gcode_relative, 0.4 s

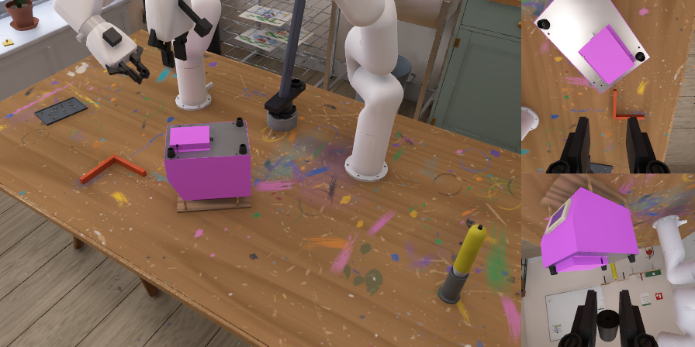R 358 -248 282, -4 83 -55, -98 8 19, 19. L 423 -44 426, 0 0 -100, 100 -1 0, 32. Camera 1132 648 928, -63 -41 -66, -55 84 1

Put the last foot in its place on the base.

T1 G91 G1 X31.2 Y79.2 Z26.5 A15.7 B-5.3 C0.5 S0.1
